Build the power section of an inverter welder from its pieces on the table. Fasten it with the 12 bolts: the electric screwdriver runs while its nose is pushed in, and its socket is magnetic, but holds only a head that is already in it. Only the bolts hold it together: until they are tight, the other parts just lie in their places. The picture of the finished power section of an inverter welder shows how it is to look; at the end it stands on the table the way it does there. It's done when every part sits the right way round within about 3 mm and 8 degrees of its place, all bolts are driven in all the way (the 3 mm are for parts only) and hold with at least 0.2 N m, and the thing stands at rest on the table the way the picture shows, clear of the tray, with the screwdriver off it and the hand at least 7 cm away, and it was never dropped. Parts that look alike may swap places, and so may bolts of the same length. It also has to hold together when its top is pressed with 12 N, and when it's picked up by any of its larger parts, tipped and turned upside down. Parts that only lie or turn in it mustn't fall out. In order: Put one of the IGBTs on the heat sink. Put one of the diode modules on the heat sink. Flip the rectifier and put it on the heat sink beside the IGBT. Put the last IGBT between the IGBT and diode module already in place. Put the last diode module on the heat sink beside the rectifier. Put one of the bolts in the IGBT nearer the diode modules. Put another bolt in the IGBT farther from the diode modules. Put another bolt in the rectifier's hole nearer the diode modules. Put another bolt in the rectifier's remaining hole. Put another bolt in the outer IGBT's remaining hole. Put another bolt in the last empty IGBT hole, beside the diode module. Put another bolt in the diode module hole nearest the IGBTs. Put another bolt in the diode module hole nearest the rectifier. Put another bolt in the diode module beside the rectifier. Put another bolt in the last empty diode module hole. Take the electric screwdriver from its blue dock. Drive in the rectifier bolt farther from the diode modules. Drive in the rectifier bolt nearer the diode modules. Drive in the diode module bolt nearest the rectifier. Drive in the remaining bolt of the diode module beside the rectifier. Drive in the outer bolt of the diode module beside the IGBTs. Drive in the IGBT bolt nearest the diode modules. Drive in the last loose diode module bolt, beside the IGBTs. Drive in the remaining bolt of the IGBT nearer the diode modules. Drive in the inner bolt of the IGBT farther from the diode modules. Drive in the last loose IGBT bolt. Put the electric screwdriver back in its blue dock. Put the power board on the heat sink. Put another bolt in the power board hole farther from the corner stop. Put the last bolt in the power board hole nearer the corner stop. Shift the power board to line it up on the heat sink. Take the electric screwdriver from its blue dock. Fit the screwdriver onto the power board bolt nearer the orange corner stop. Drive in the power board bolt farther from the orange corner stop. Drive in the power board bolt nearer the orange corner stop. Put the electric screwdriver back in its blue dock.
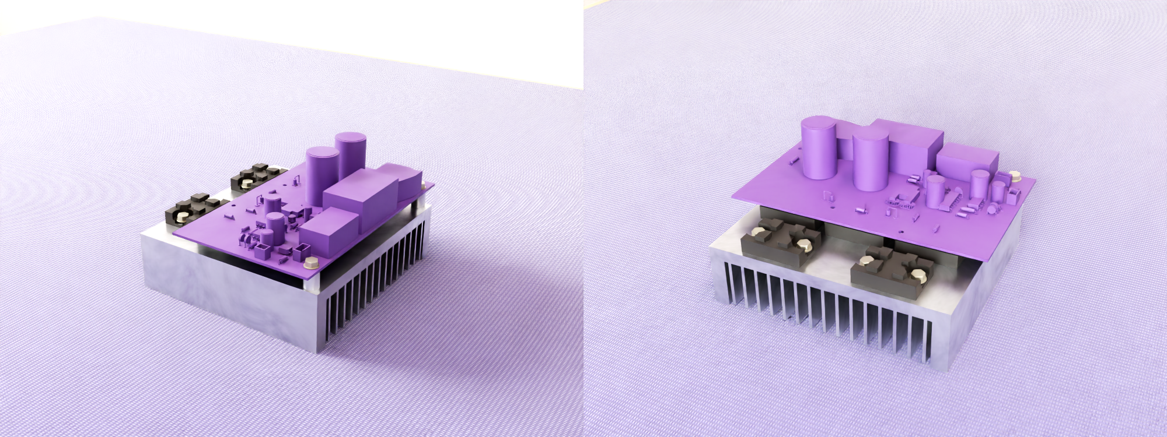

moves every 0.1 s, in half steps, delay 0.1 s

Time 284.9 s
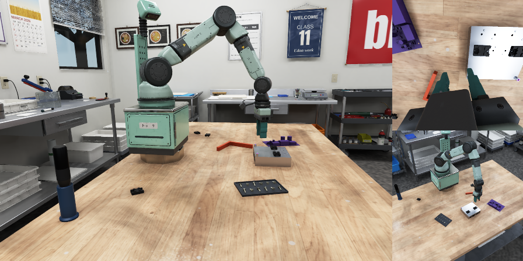C512 R570571541501600500508500400043e528444550

R440496592499464502500
R441498590500464500500
R441500590500464500500
R443502594500464500500
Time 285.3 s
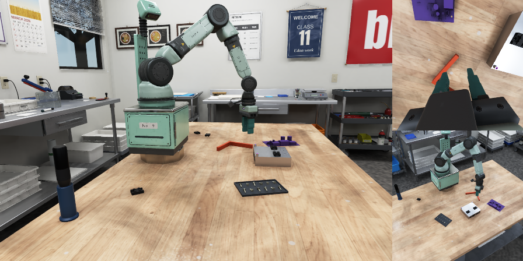C512 R558570560500600500533500406043e521439559

R443504594500464500500
R446504594500464500500
R446502594500466500500e456502556
R445502595500466500500
